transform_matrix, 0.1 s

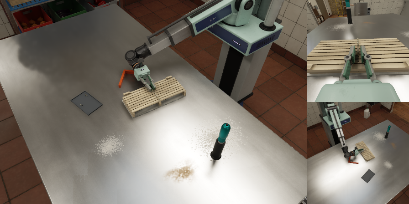R 678 65 57, 11 98 -15, 99 -12 0, 15. Base. Camera 1202 821 987, -38 -54 -75, -82 58 0
matrix: 0.020 0.993 0.114 0.678 0.153 -0.115 0.981 0.065 0.988 -0.002 -0.154 0.057; gripper: 0.015
base: 0.000 0.000 0.000

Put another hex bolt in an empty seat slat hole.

matrix: 0.020 0.993 0.113 0.678 0.153 -0.115 0.981 0.065 0.988 -0.002 -0.155 0.057; gripper: 0.018
